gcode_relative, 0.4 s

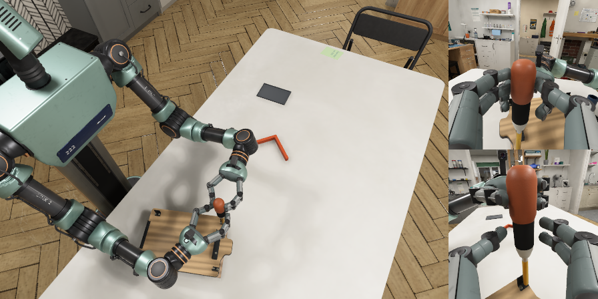R 603 17 218, 19 98 1, 98 -19 1, 44, tips 0 -31 145, 12 30 147, -12 30 147. L 604 30 265, 15 -99 -2, -99 -15 0, 27, tips 0 22 144, 12 -22 146, -12 -23 146. Base. Camera 833 -250 1088, -32 46 -83, 86 51 -5

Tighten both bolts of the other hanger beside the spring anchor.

T1 G91 G1 X0.0 Y0.0 Z0.0 A0.0 B0.0 C0.0 S43.7
T2 G91 G1 X0.0 Y0.0 Z0.0 A0.0 B0.0 C0.0 S12.2
